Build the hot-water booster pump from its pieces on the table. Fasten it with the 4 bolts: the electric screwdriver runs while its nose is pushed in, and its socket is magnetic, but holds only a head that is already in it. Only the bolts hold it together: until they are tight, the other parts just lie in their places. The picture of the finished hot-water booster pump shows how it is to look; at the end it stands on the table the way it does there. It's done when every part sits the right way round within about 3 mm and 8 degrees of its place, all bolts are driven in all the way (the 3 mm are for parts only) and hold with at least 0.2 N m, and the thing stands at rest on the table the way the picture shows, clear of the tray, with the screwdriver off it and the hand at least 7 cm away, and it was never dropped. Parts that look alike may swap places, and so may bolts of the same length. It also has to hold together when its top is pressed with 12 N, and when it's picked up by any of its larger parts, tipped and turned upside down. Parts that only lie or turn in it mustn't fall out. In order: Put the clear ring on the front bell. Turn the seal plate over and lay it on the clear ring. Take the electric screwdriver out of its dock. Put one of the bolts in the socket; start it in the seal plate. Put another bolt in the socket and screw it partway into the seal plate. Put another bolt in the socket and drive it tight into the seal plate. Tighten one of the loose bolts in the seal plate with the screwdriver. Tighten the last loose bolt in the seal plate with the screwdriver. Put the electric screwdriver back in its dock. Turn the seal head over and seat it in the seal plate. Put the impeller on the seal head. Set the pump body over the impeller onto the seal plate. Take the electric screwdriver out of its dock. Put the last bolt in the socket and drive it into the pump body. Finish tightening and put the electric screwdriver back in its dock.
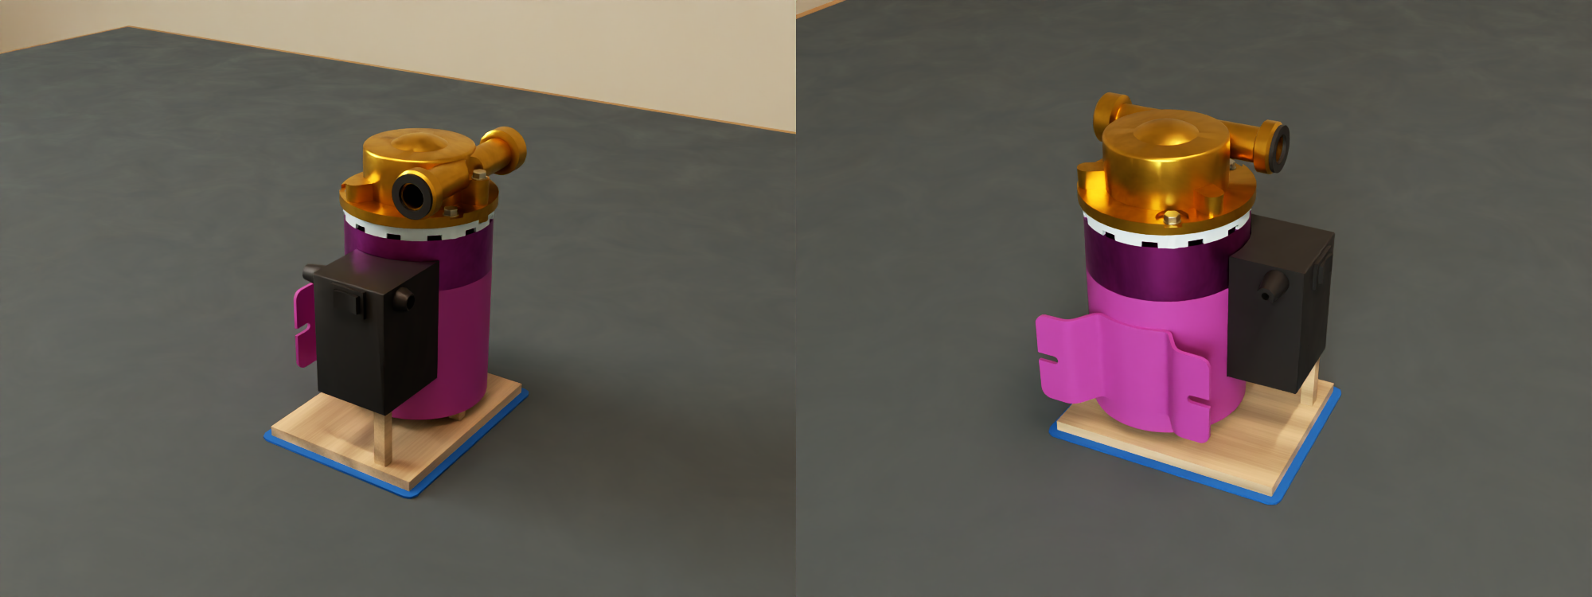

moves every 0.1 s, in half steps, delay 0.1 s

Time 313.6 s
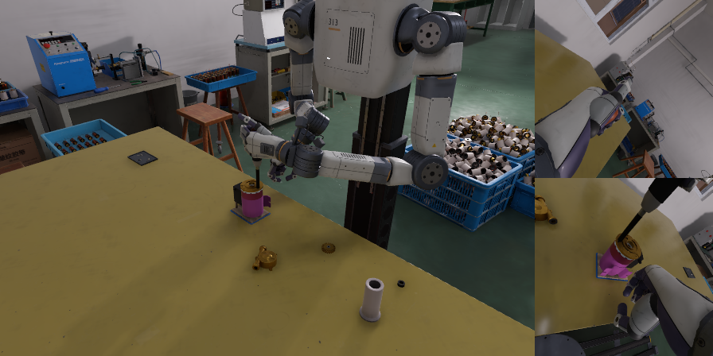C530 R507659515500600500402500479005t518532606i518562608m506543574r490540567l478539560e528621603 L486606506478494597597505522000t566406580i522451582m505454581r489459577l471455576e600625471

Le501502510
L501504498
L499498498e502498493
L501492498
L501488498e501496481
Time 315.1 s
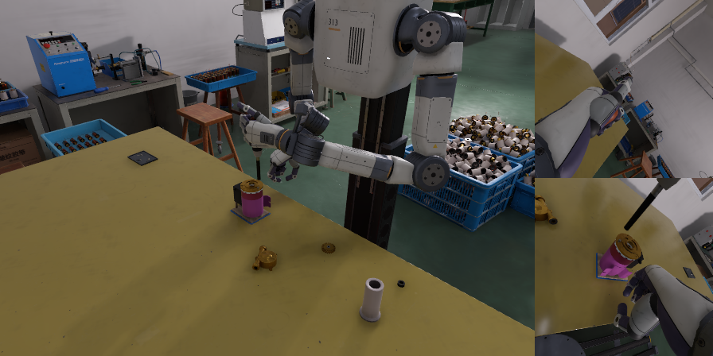C530 R507659515500600500402500479005t518532606i518562608m506543574r490540567l478539560e528621603 L485597506478493597597505522000t566405580i522452582m505454581r489459577l471455576e599624466

hold
hold
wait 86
R498498501 L501500502498502501500
R488494501500494500500 L505500503493506504500
R472490504500486500500 L512502505489510507500
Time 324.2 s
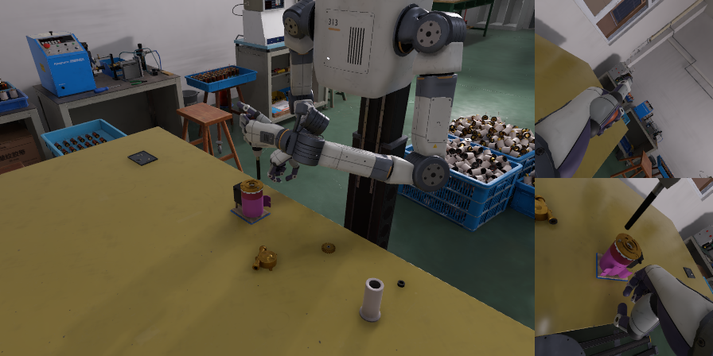C530 R507659515500600500402500478005t518532606i518562608m506543574r490540567l478539560e528621604 L486597506479494598598505521000t566405580i522452582m505454581r489459577l471455576e599624466

R458486505500478500500 L517504508484516509500
R450482508498474501500 L522504513478522512500
R442478508498470501500 L526504512475524513500
R436476509498466501500 L528506511473526514500
R436476507500464500500 L526506512473528516500
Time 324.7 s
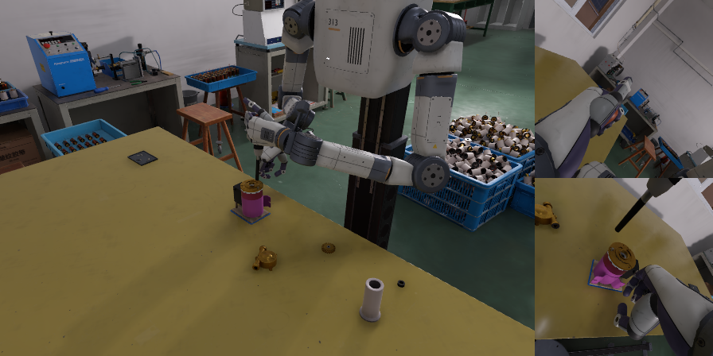C530 R495655516499600500409499458005t518532606i518562608m506543574r490540567l478539560e512616611 L492599509495509600599517503000t566405580i522452582m505454581r489459577l471455576e596622460

R436476507500464500500e404452537 L525506514473528516500
R435478505498464501500 L525508514473526516500
R436480507498466501500 L525508514473526516500
R436486507500466500500 L527512515473528516500
R436494507500464500500 L530516517473528514500
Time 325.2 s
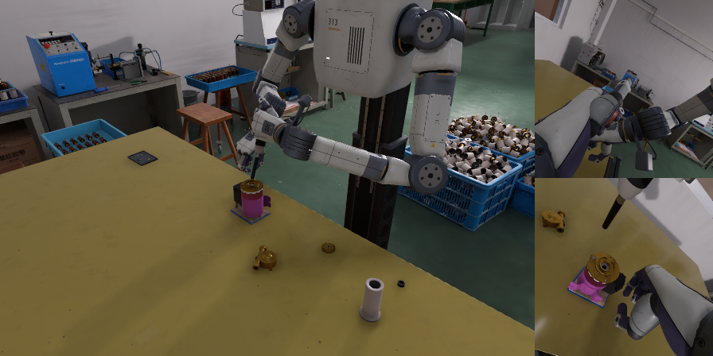C530 R478649518499600499427499431005t518532606i518562608m506543574r490540567l478539560e489602620 L499602512516532594593528475000t566405580i522452582m505454581r489459577l471455576e591619453

R436504507498464501500 L529522515473526514500
R434512508498466501500 L529524515473526516500
R436522507498466501500 L527528515473526516500
R434532508498464501500 L529530515473526516500
R434540508499464498500 L529534515473526516500
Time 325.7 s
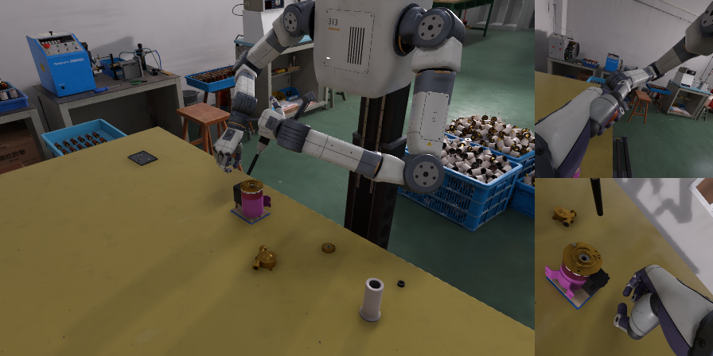C530 R462652520499600499452498412005t518532606i518562608m506543574r490540567l478539560e474586624 L507610516530554578580530448000t566405580i522452582m505454581r489459577l471455576e586616448

R431544506499466498500 L531538514473528516500
R433546504498466501500 L529540515473528516500
R439544504498468501500 L528538517475526515500
R446540507498470501500 L528536519477524515500
R455532508498474501500 L526532518479522514500
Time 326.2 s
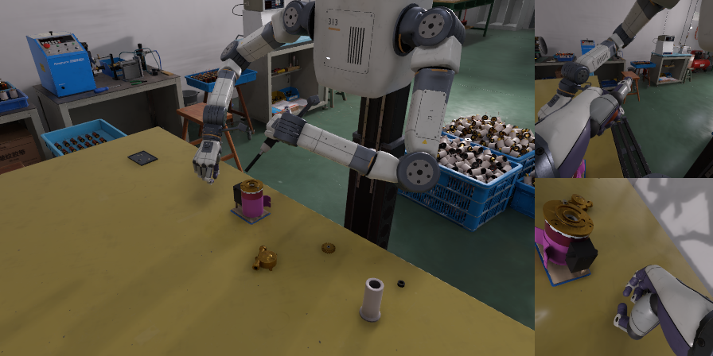C530 R445663521500600498480498402005t518532606i518562608m506543574r490540567l478539560e464580618 L515620519538574556561525425000t566405580i522452582m505454581r489459577l471455576e583614447

R460526507500478500500 L523526514480518512500
R466520503500482500500 L517520510484516511500
R474516503500484500500 L512516507488512508500
R482512503498488501500 L507514504491508507500
R490506501
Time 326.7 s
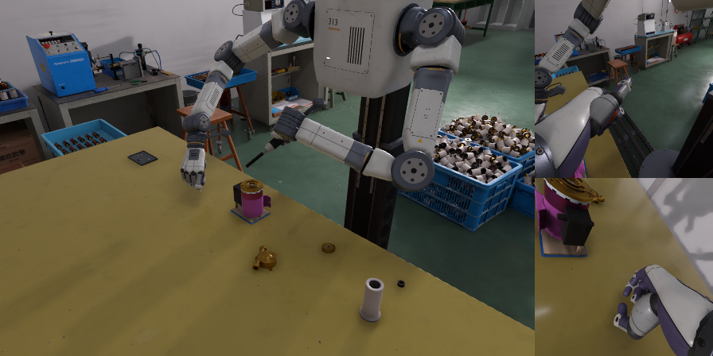C530 R436669523500600498497498400005t518532606i518562608m506543574r490540567l478539560e462581613 L520627521538583540548519414000t566405580i522452582m505454581r489459577l471455576e581613446

hold
L500498500499500502500
hold
hold
hold
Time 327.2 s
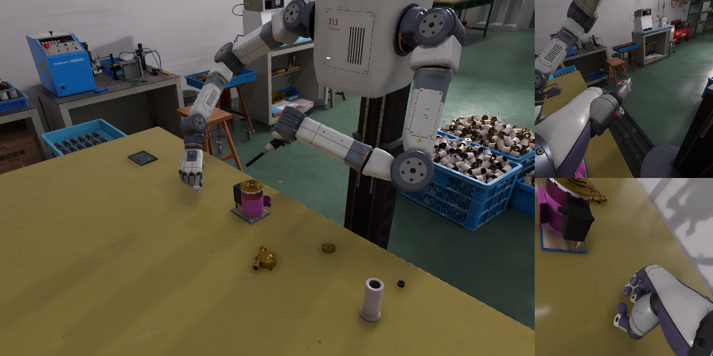C530 R435670523500600497499497400005t518532606i518562608m506543574r490540567l478539560e462581613 L520628521537584538546519413000t566405580i522452582m505454581r489459577l471455576e581613446

B500496500
B500488500
B500477500
B500468500
R495502505500500500500 B500460500
B501452500
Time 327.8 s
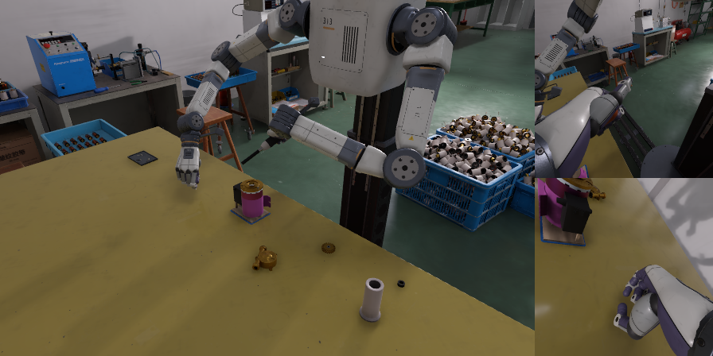C530 R429670530500600497499497400005t518532606i518562608m506543574r490540567l478539560e454581622 L513628528537584538547519414000t566405580i522452582m505454581r489459577l471455576e573613455

B501445501
B500440501
B500435501
B501431500
B501427500
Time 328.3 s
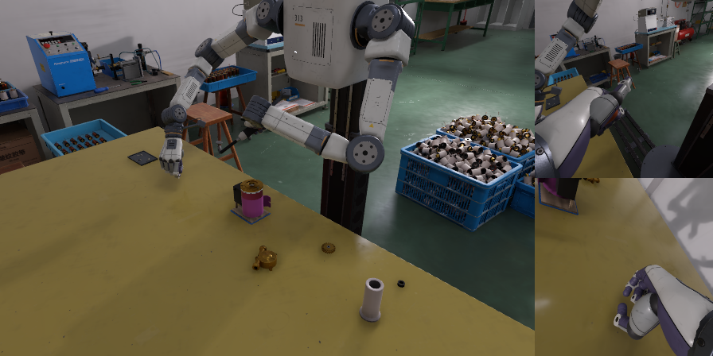C530 R408669552499600498499498400005t518532606i518562608m506543574r490540567l478539560e432581645 L493628551537584538547519414000t566405580i522452582m505454581r489459577l471455576e552613478

B500426500
B500426501
L502498501 B501427501
R502500499 B501430501
B500432500
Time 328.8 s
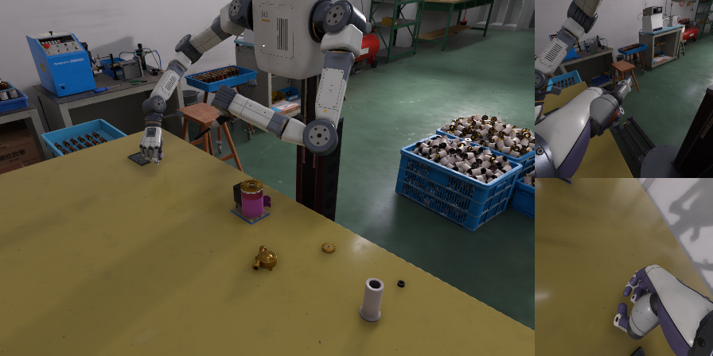C530 R383670580499600497499497400005t518532606i518562608m506543574r490540567l478539560e406581672 L468628579537584538547518414000t566405580i522452582m505454581r489459577l471455576e527613506

B500437500
B500442500
B500448501
B500456501
B501465500
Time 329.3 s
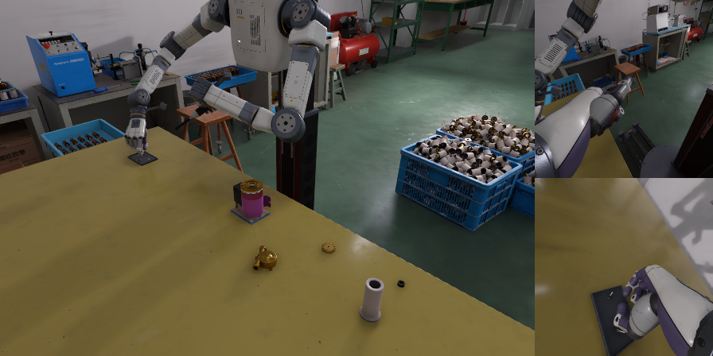C530 R362670602500600497499497400005t518532606i518562608m506543574r490540567l478539560e387581693 L447628601537584538547518414000t566405580i522452582m505454581r489459577l471455576e508613527

B500473500
B500482500
B500492500
L503498497
hold
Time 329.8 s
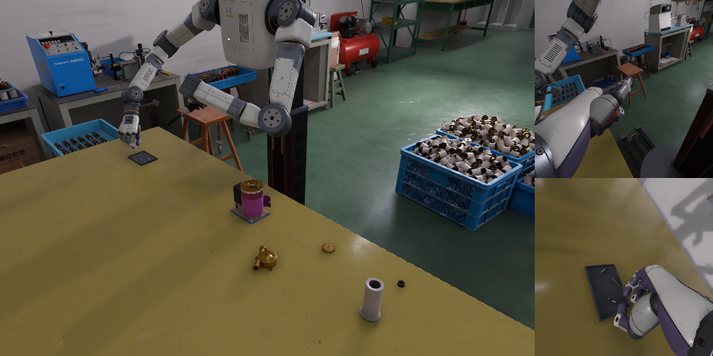C530 R355670610500600497499497400005t518532606i518562608m506543574r490540567l478539560e382581699 L440628609538584538547518414000t566405580i522452582m505454581r489459577l471455576e502613533

hold
hold
hold
hold
hold
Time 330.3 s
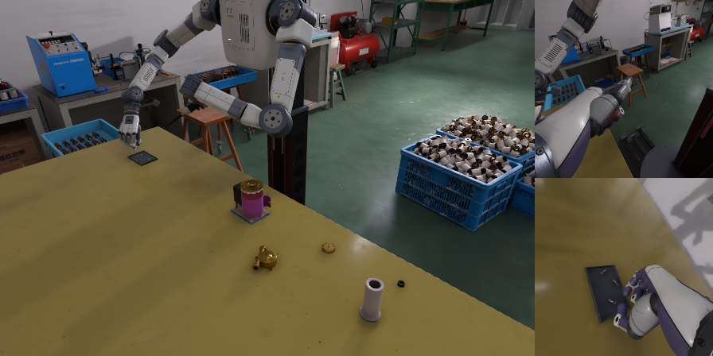C530 R356670609499600498499498400005t518532606i518562608m506543574r490540567l478539560e382581699 L440628608537584538547519414000t566405580i522452582m505454581r489459577l471455576e502613533

hold
hold
hold
hold
hold
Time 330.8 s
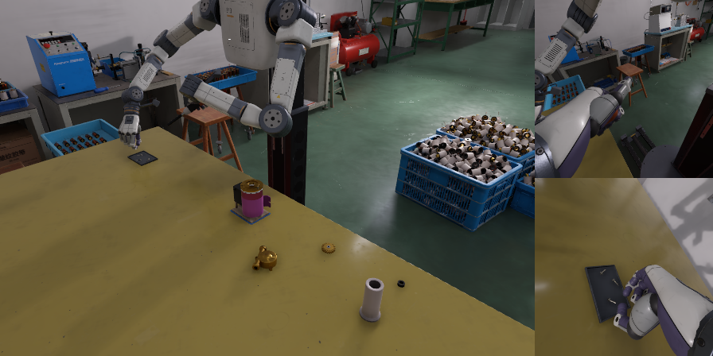C530 R356670609499600498499498400005t518532606i518562608m506543574r490540567l478539560e382581699 L440628608537584539547519414000t566405580i522452582m505454581r489459577l471455576e502613533

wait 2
Rt500501500i500498499r500500499 L500506500
R502500499t500504499i500496498m500500498r500500498l501500499 L502524499
Rt500506498i501494497m500500497r500500497l501500497 L503546497
R503500497t500506498i501494498m500500497r500500497 L503564495
R503498497m500500497r500500497 L503576495
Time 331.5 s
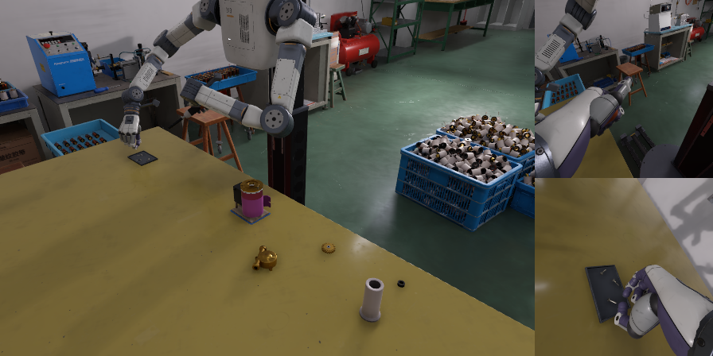C530 R356670609499600498499498400000t518537605i519557606m506543571r490540564l479540558e382581699 L441634608537584539547519414000t566405580i522452582m505454581r489459577l471455576e505615534

R503498497t500497502i499503502m500500502r500500502l500500502 L505586495
R501498498m500500502r500500502l500500502 L505584496
L505574496
R501500498500498500500m500500502r500500501l500500501 L503562497499498502500
R503500497 L501552498
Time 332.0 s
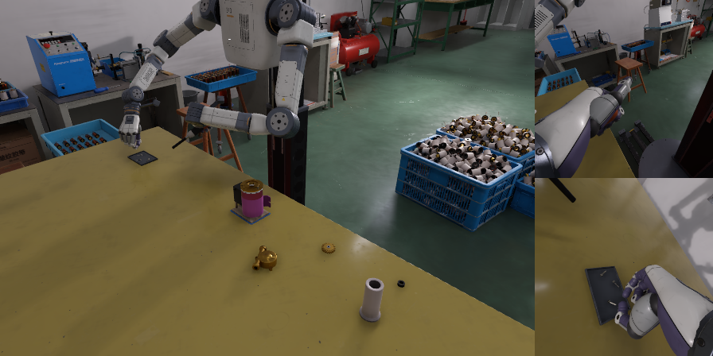C530 R356669608499600498499498400001t518535606i518559608m506543572r491540565l479540559e382581699 L442655607538584539547519414000t566405580i522452582m505454581r489459577l471455576e509617538

L500544500
R504500499 L500534500
R502500499 L500522500
hold
hold
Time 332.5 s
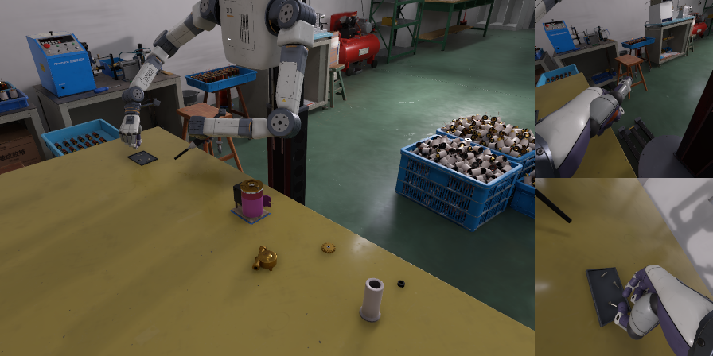C530 R357669608499600498500498400002t518534607i518559608m506543574r491540566l479539559e382581699 L442664607537584539548519414000t566405580i522452582m505454581r489459577l471455576e509618540

hold
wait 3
L500500500
hold
hold
hold
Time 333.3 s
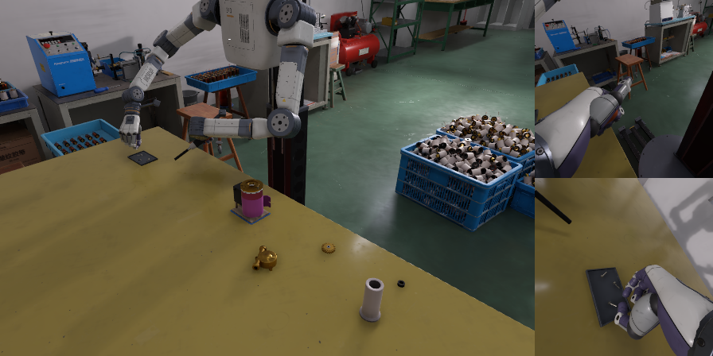C530 R357669608499600498500498400002t518534607i518559608m506543574r491540566l479539559e382581699 L442664607537585539548519414000t566405580i522452582m505454581r489459577l471455576e509618540

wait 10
R500506500
R498520501
R498532501
R498536499
R498534499
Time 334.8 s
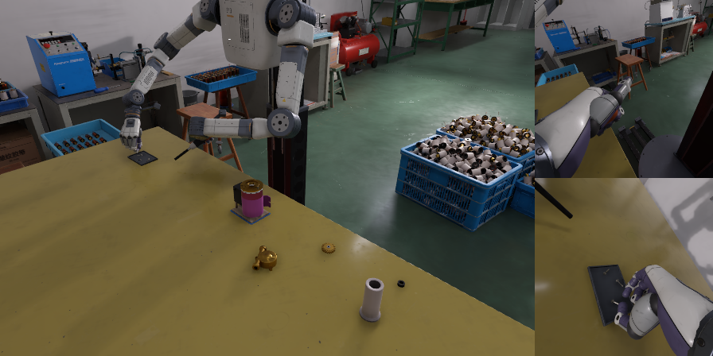C530 R357675608499600498500498400002t518534607i518559608m506543574r491540566l479539559e383585697 L442664607537585539548519414000t566405580i522452582m505454581r489459577l471455576e509618540

R498530499
R498520501
R500510500
hold
R500500500
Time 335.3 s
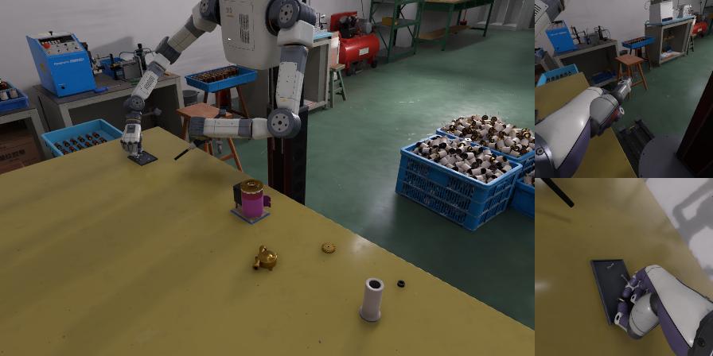C530 R356679608499600498500498400002t518534607i518559608m506543574r491540566l479539559e384588695 L442664607537585539548519414000t566405580i522452582m505454581r489459577l471455576e509618540

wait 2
R500502500
R500504500
R500506500
R500508500t500502500i500498500
Rt500503499i500498499
Rt501505498i501496498m500500498r499501498l500500498
Rt501506498i501495498m500500497r500500497
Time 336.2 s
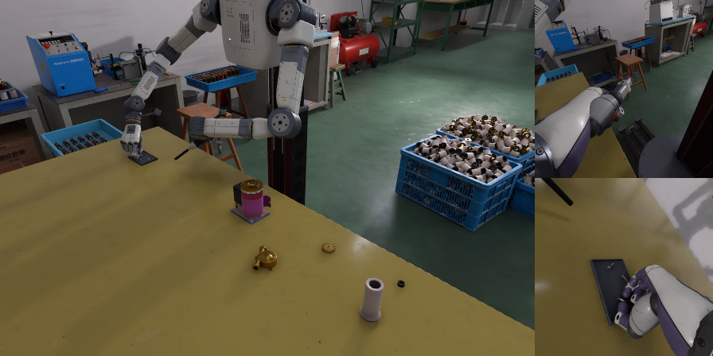C530 R356680608499600498500498400000t518536606i518558607m506543574r491540566l479539559e384588694 L442664607537585539548519414000t566405580i522452582m505454581r489459577l471455576e509618540

Rm500500497l501500497
Rm500500497r500500497
Rt499498502i499502502m500501503r500500503l500500502
Rt500498501i500501502
Rt500501499i500498500m500500502r500501501l500500501
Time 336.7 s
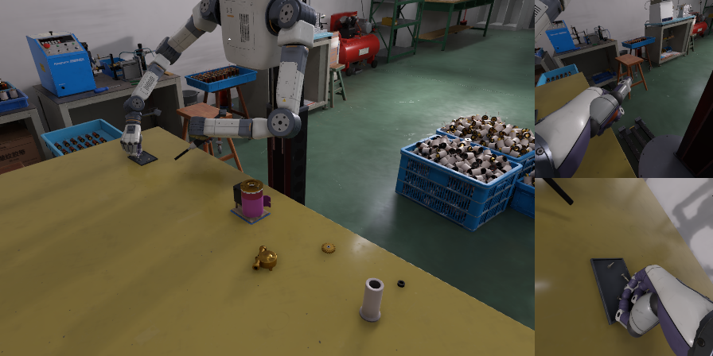C530 R356680608499600498500498400000t518539605i519555606m506543571r490540564l479539558e384588694 L442664607537585539548519414000t566405580i522452582m505454581r489459577l471455576e509618540

Rt500503499m500500497r500500497l500500497
Ri500497499l501500497
Rt500502500i500498500m500500497r500500497
Rt500500501i500500501m500500497r500500497l500501498
Rt500502500i500498500r500501498
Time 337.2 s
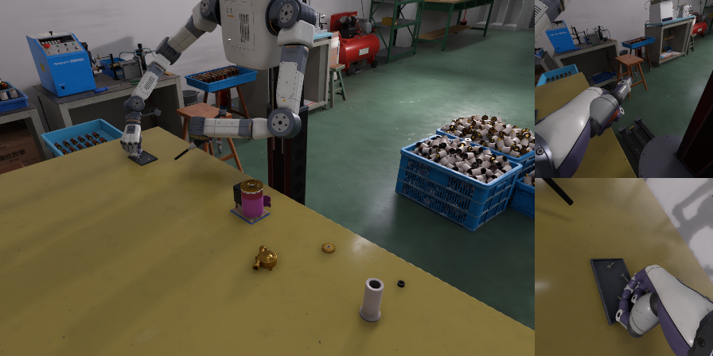C530 R356680608499600498500498400000t518539605i519553606m507544570r491540562l479539556e384588694 L442664607537585539548519414000t566405580i522452582m505454581r489459577l471455576e509618540

R502508499t500502499
Rt500503499r499501499
R502506501
hold
hold
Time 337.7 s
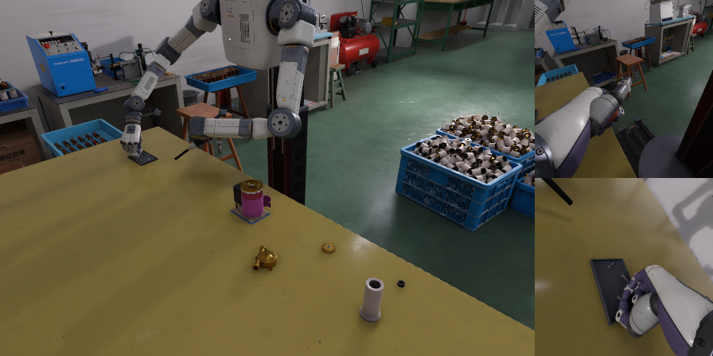C530 R356680608499600498500498400000t518539605i519553607m507544567r490541560l478540554e384588694 L442664607537585539548519414000t566405580i522452582m505454581r489459577l471455576e509618540

hold
hold
Re541546505
R502504501
R501500504i500498499
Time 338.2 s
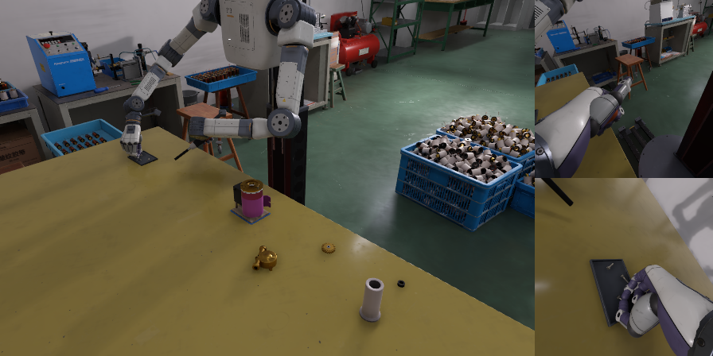C530 R356680607499600497500497400000t518539606i519553607m507544567r490541560l478541554e386591695 L442664607537585539548519414000t566405580i522452582m505454581r489459577l471455576e509618540

R499494502
R500490500t500503498
R500486500
R502486499t500504498i500497498m500501499
R501486498i501496498m500501498r500501499l500500499
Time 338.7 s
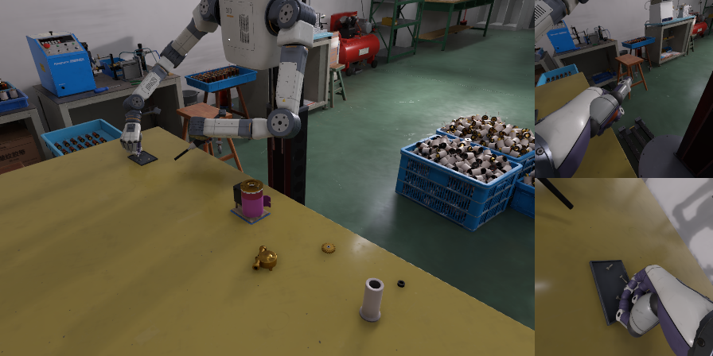C530 R356678608499600498500498400000t518540605i519553607m507544567r490541560l478541554e388592696 L442664607537585539548519414000t566405580i522452582m505454581r489459577l471455576e509618540

Rt501505498r500501498l500501498
Ri501495498m500500497
R500500500r500501498l500501498
Ri501495497r500501498
Rm500501499
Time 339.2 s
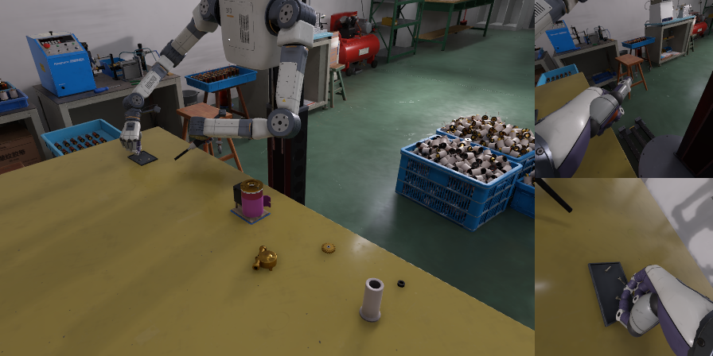C530 R356676607499600498500498400000t518540606i519553607m507544564r490542557l478542552e388591697 L442664607537585539548519414000t566405580i522452582m505454581r489459577l471455576e509618540

R502498499
R511494493503496495500
R522490483503492489500
R535490468505486480500
R546494456507480473500
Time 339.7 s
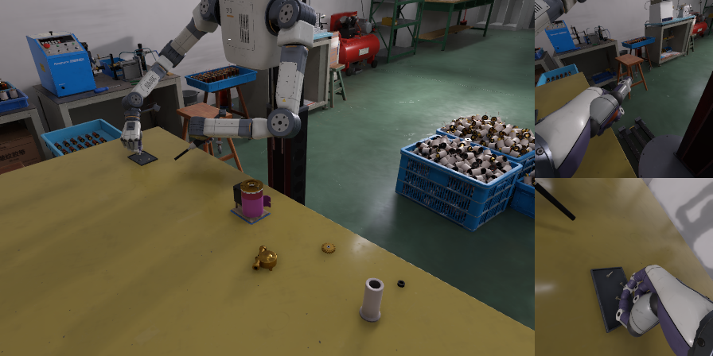C530 R359675605505600499504499400000t518540606i520553607m507545563r490543556l478542551e387592696 L442664607537585539548518414000t566405580i522452582m505454581r489459577l471455576e509618540

R555498450509478471500
R558498447510478468500
R559498451510478468500
R558496453508478469500
R558496455509478471500
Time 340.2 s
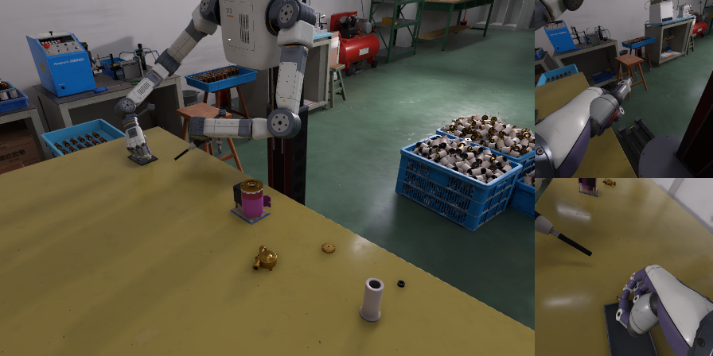C530 R376674592532594511525503403000t518540606i520553607m507545563r490543556l478542551e385599677 L442664607537585539548518414000t566405580i522452582m505454581r489459577l471455576e509618540

R558498453510478470500
R554500454509478471500
R550502457509480471500
R542508464508482475500
R531514471505486482500
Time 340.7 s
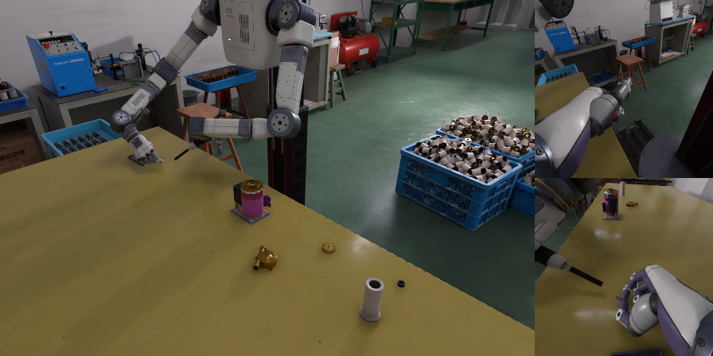C530 R390674582551582526543501410000t518540606i520553607m507545563r490543556l478542551e387603655 L442664607537585539548518414000t566405580i522452582m505454581r489459577l471455576e509618540

R520522482
R509524493
R501516502500500500500
hold
hold
